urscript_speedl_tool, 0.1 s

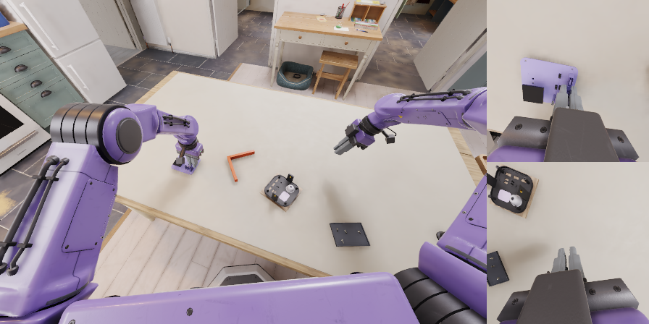R 375 527 448, -34 94 4, 13 0 99, 9. L -220 625 455, -9 100 0, 95 8 -31, 7. Base. Camera 651, 0 80 59, 100 0 0

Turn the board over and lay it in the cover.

speedl(in_tool([0.069, -0.031, 0.028, 0.09, 0.15, 0.31]), a=5) # right
rq_move(229) # right
speedl(in_tool([-0.012, -0.003, -0.070, 0.00, 0.00, 0.00]), a=5) # left
rq_move(254) # left
set_base([0.000, 0.000, 0.00])
